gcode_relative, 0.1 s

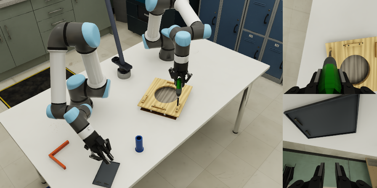R 577 -594 114, 69 15 -71, -26 96 -6, 20. L 560 -54 268, 2 -2 -100, -97 -26 -1, 30. Camera 1286 -1002 1202, -56 51 -65, 69 72 -3

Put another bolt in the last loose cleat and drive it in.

T1 G91 G1 X1.1 Y-18.8 Z-6.4 A1.3 B-2.2 C-1.0 S20.3
T2 G91 G1 X0.0 Y-0.1 Z0.0 A0.0 B0.0 C0.0 S18.4
